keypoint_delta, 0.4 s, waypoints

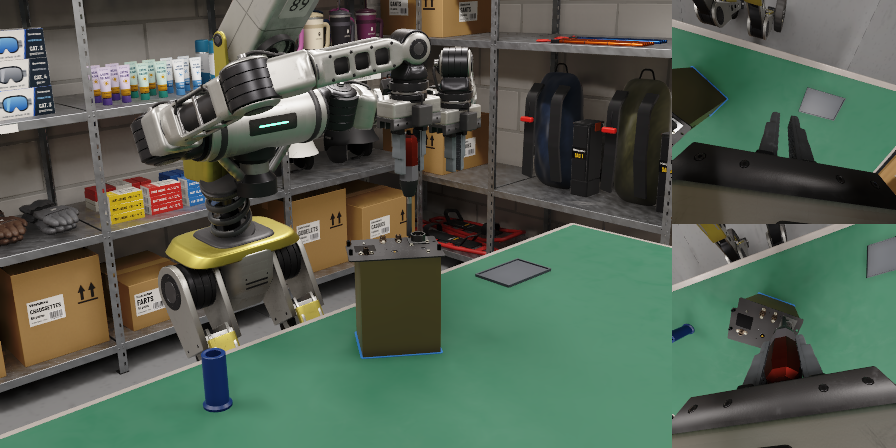R 120 333 1412, 0 100 0, 80 0 60, 33. L 233 387 1628, 0 100 0, 75 0 66, 13. Base. Camera 1420, -1 30 95, 100 4 0

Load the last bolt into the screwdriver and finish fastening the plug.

R500504501508500504492501493 L501500500498500500498500500 B499500500
